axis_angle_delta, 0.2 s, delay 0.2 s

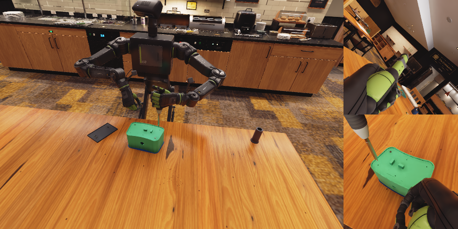R 459 21 148, -33 53 -78, 94 13 -31, 0, tips 18 40 106, 20 50 107, 6 43 69, -10 41 62, -21 40 56. L 549 99 313, -25 -96 9, -96 24 -15, 0, tips 65 -95 80, 22 -39 75, 5 -36 73, -11 -34 73, -29 -46 78. Base. Camera 1303 288 748, -80 -8 -59, -13 99 5

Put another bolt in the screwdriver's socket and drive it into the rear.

right position: 0.0 -0.1 -0.1; rotation: 0.63 -0.42 0.65 0.1; thumb: 0.0 0.1 -0.1; index: 0.0 -0.1 0.0; middle: 0.0 0.0 0.0; ring: 0.0 0.0 0.0; little: 0.0 0.0 -0.1
left position: 0.2 0.4 -1.4; rotation: 0.82 0.28 0.51 1.3; thumb: -0.1 -0.1 0.0; index: 0.0 -0.1 -0.4; middle: 0.0 -0.3 -0.5; ring: 0.0 -0.2 -0.4; little: 0.0 0.0 -0.1
base: 0.0 0.0 0.0
